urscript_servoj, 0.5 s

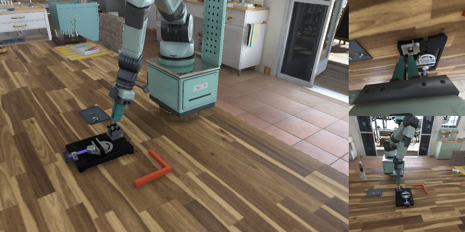R joints -42 46 -28 146 -20 -27 46, 333 36 94, 34 -3 -94, 2 100 -3, 11. Camera 705 935 613, -51 -71 -47, -81 58 1
servoj([-0.7313, 0.7987, -0.4830, 2.5430, -0.3575, -0.4798, 0.7998])
rq_move(226)

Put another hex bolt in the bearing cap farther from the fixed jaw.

servoj([-0.7275, 0.8151, -0.4803, 2.5414, -0.3530, -0.4941, 0.7980])
rq_move(255)
